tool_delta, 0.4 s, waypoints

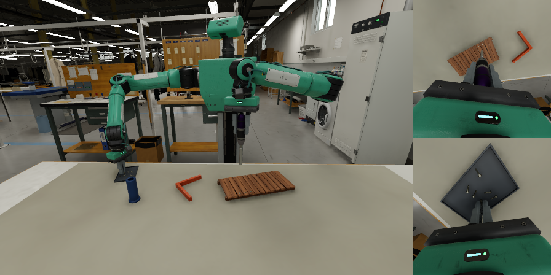R -458 500 928, 0 100 0, -38 0 -92, 4. L 117 223 693, 0 100 0, -91 0 42, 29. Base. Camera 515, -1 33 94, 100 4 0

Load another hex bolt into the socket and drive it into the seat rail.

R500499500500500500497 L500500499500500500471 B500500500
